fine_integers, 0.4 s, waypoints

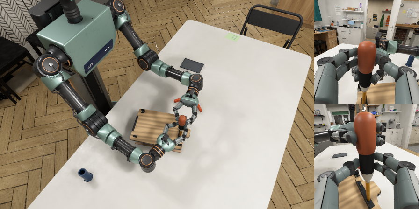R 651 -90 201, 19 98 -1, 98 -19 -1, 23, tips 0 -20 144, 12 20 146, -12 20 146. L 652 -80 250, 16 -99 -1, -99 -16 3, 27, tips 0 22 145, 12 -22 146, -12 -22 146. Base. Camera 829 -524 1088, -32 46 -83, 86 51 -5
65100,-8996,20070,-13635,-11120,-13338,2252,0,-1972,14418,1151,2004,14584,-1152,1977,14633,65248,-8034,24951,13422,-11125,13057,2728,0,2226,14504,1152,-2209,14623,-1151,-2216,14570,0,0,0

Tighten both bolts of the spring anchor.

65046,-9025,20097,-13659,-11127,-13287,762,0,1032,12792,1152,-591,13388,-1151,-725,13515,65305,-8079,24980,13439,-11143,13012,1248,0,-1071,12809,1151,476,13436,-1151,339,13560,0,-9,3
